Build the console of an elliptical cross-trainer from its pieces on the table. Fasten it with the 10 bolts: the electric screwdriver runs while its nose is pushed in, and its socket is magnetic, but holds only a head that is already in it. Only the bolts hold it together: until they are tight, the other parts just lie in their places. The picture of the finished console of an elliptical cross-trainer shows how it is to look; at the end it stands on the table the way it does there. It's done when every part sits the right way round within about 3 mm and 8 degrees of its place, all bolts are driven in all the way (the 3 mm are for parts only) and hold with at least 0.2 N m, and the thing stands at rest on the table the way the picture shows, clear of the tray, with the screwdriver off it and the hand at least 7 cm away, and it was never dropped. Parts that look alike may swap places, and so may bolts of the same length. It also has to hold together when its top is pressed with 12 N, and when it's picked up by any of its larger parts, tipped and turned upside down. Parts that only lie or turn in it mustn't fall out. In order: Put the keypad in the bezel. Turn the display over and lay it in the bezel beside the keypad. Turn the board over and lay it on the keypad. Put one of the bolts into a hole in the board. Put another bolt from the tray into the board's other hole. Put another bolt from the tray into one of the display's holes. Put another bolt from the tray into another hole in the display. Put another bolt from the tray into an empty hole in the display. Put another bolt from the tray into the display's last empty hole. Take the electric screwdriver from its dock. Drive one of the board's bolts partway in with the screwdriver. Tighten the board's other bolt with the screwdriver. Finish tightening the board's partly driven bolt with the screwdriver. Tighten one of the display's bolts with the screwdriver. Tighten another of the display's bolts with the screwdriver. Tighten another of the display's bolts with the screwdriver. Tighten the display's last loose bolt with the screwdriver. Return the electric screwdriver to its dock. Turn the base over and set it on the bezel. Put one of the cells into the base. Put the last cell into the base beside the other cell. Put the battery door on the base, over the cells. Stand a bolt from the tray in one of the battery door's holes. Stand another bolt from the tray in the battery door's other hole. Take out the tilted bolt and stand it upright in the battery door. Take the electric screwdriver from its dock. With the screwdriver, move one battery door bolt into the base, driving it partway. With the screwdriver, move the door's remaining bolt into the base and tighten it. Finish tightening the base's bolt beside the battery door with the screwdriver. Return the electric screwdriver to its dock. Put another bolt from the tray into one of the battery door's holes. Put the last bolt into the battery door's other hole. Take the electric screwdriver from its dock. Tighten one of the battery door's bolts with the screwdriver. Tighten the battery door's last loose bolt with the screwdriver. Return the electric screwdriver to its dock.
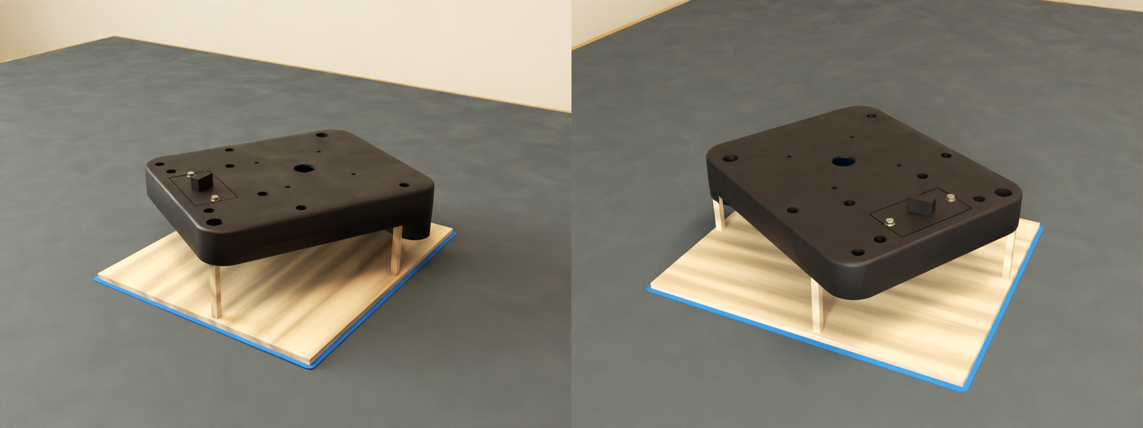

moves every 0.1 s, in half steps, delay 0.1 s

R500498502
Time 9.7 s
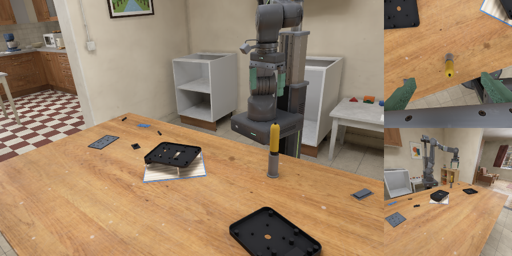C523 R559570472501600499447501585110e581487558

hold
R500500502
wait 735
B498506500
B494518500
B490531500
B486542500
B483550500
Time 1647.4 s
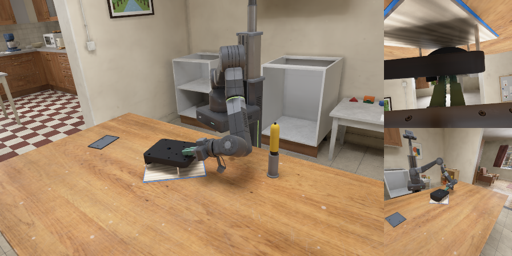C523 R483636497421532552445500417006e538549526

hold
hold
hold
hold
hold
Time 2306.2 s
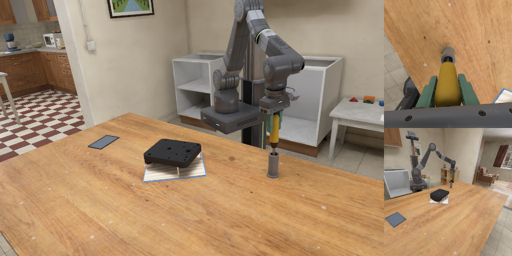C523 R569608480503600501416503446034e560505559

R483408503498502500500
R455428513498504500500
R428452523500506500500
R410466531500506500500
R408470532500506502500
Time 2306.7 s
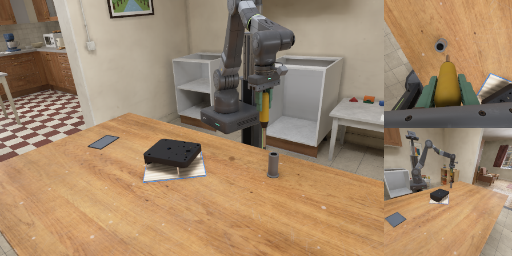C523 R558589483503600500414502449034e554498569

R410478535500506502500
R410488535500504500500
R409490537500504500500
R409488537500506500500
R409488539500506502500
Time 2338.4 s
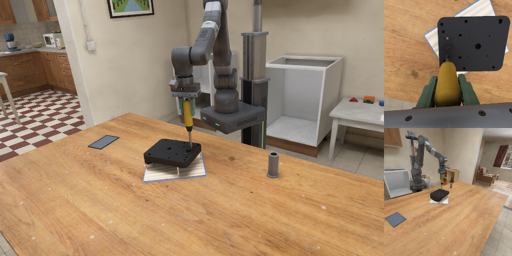C523 R490600510502600500407501536034e528493578

R499506504
hold
hold
R499506504
hold
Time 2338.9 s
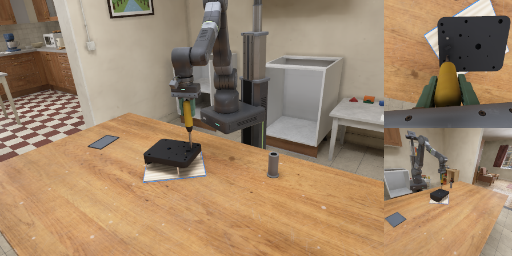C523 R490600510502600500407501536034e528494577

hold
hold
hold
R499506504
hold
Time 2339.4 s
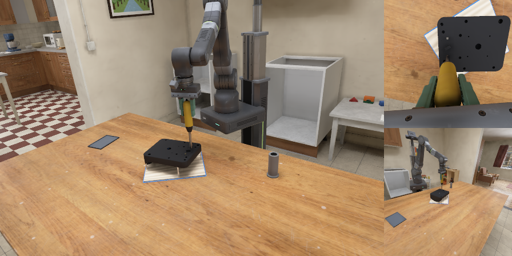C523 R490601510502600500407501536034e528494577

hold
R499506504
hold
hold
R500506502
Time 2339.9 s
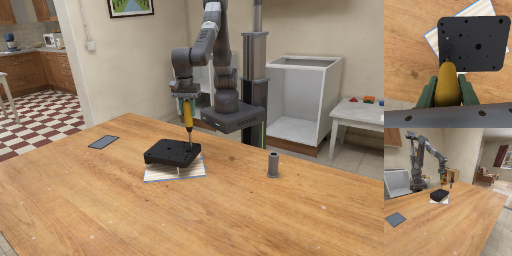C523 R490601510502600500407502536034e528494577

hold
R499508504
hold
hold
hold
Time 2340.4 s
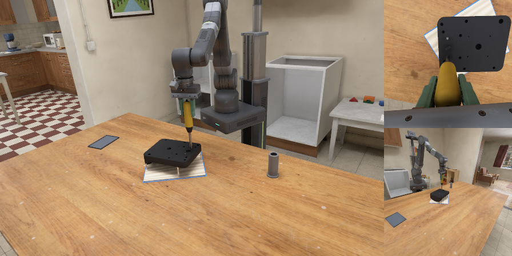C523 R490601510502600500407501536034e528494577

hold
hold
hold
hold
hold
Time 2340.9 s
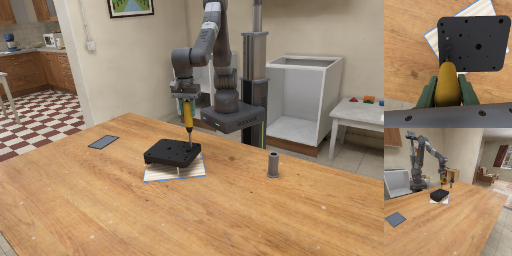C523 R490601510502600500407502536034e528494577

R499508504
hold
hold
hold
hold
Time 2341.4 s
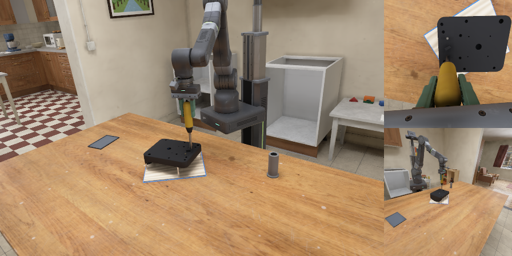C523 R490601510502600500407502536034e528494577

hold
hold
hold
hold
R500508502
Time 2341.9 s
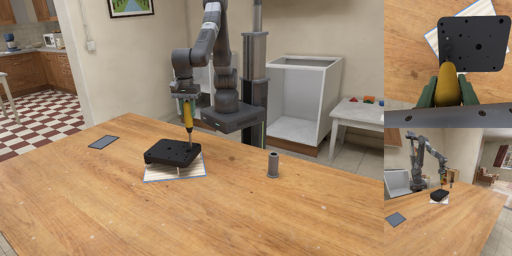C523 R490601510502600500407502536034e528494577

hold
R499506504
hold
hold
hold
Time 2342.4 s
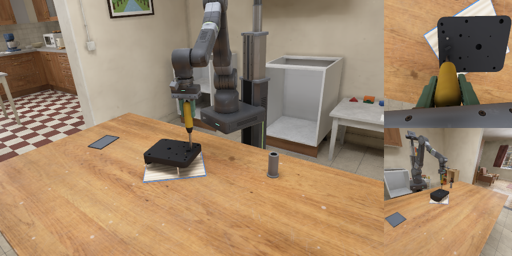C523 R490602510502600500407501536034e528494577

R499508504
hold
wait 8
R499504504
R499500504502496500500
R499496504502492500500
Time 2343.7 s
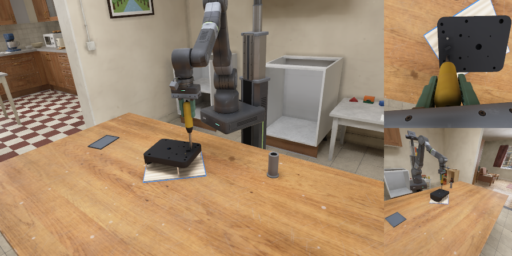C523 R490601510502600500407501536034e528494577

R499496504
R499496504
hold
R497496504
R499494504
R499492504
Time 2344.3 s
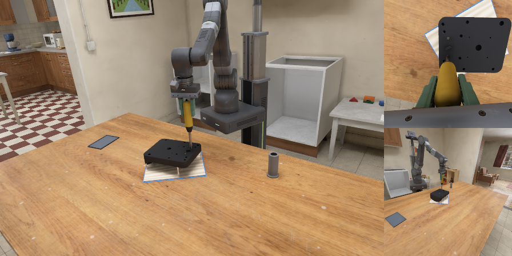C523 R489601510502600500406502533034e528494577

R501490504
R501488504
R502488502
R502484502
R502478502
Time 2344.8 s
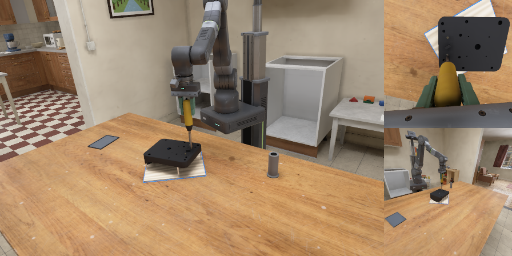C523 R490599510501600501406501533034e528493578

R502476500
R500476498
R498476498
R496480497
R498486498
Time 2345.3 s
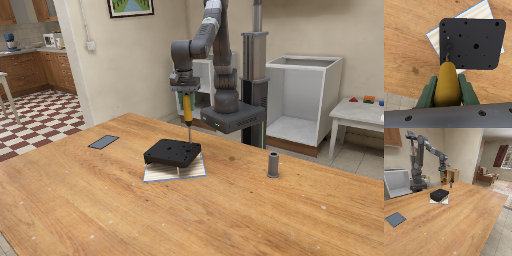C523 R490593509501600501406501533034e529492580

hold
hold
hold
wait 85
R498494500
R497488495
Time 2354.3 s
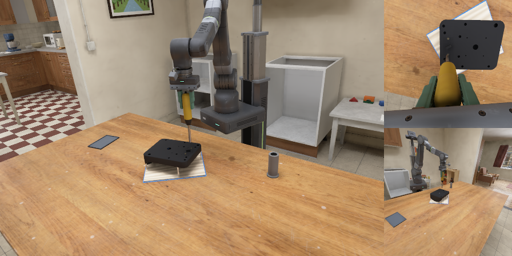C523 R489592508502600501406501533034e529492580

R493488491
R494492489
R492496487
R492496487
R492496485
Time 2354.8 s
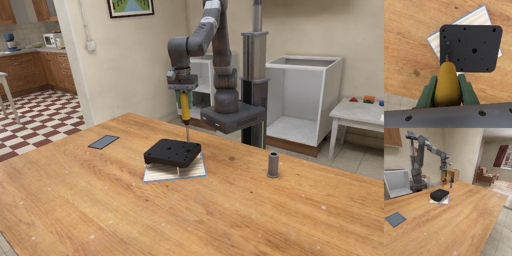C523 R487591505502600501406501533034e528494577

R492496487
R492496487
R492496487
R494498487
R494498489
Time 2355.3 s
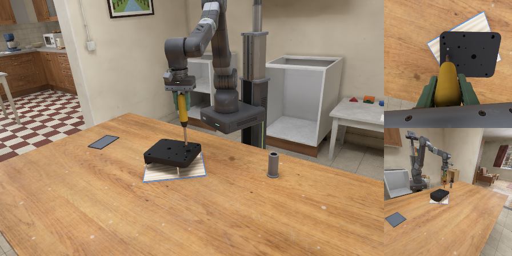C523 R485591500502600501406501533034e526496573

R494496489
R492494487
R494496487
R496496489
R497496493
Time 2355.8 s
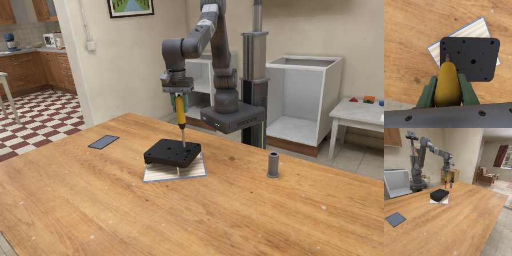C523 R483591496502600501406501533034e525498570

hold
hold
hold
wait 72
R503496505500494500500
R505496509500482500500
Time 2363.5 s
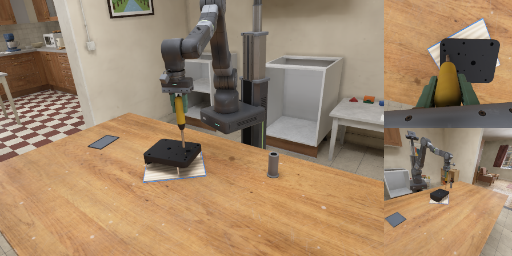C523 R483591495502600501405501532034e525498569

R504498513498474500500
R502502512498468500500
R501506508500466502500
R501510504500466502500
R501514504500466500500
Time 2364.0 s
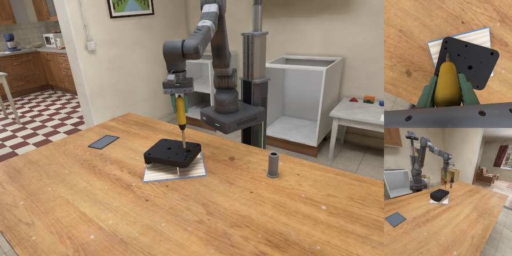C523 R483592497501600501400501505034e525497570

R499514504500466500500
R500512502500466500500
R501510504500466500500
R501510504500470500500
R499508504500476500500
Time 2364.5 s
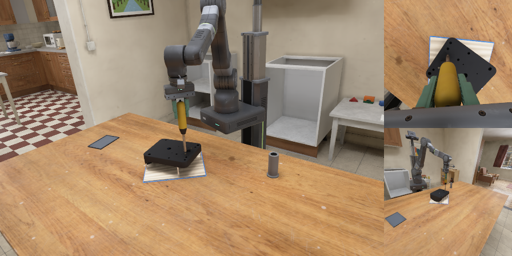C523 R483597497500600501404501472034e525498569

R500504502500484500500
R500500502500490500500
R500498502500494500500
hold
hold
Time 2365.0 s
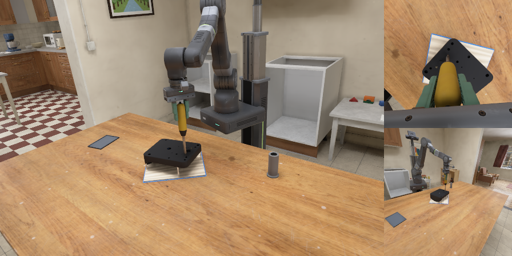C523 R483599497500600501408501461034e525499568

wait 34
R503498505
hold
R501496504
hold
hold
hold
hold
hold
hold
hold
hold
hold
hold
hold
hold
R502498502
R502502502
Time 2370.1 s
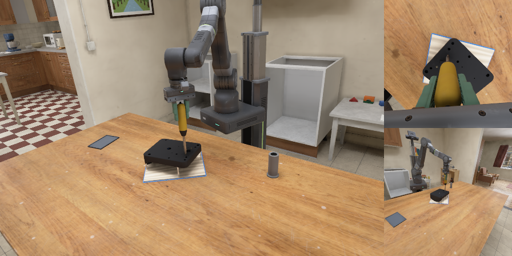C523 R483599497500600501408501461034e525499568

R500504502
hold
hold
hold
hold
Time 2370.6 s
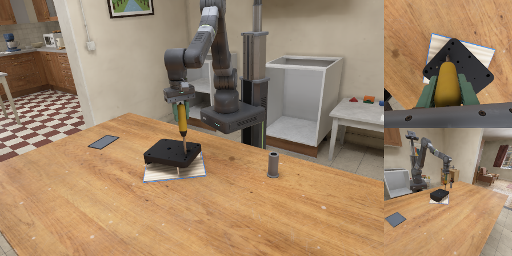C523 R483599497501600502408501461034e524499567

hold
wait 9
R502500502
R500504502
R500506502
hold
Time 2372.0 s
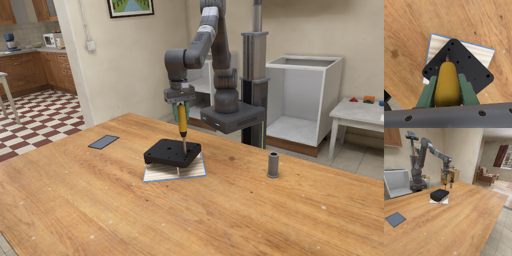C523 R483600497500600501408501461034e524499567

R500504502
R502506502
hold
hold
R500506502
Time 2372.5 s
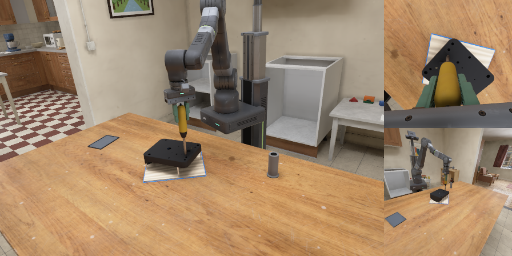C523 R483600497500600501408501461034e524499567

hold
hold
hold
hold
R500506502
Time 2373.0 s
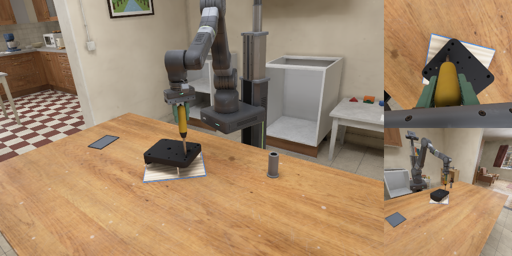C523 R483601497500600501408501461034e524499567

hold
R500506502
hold
R502506502
hold
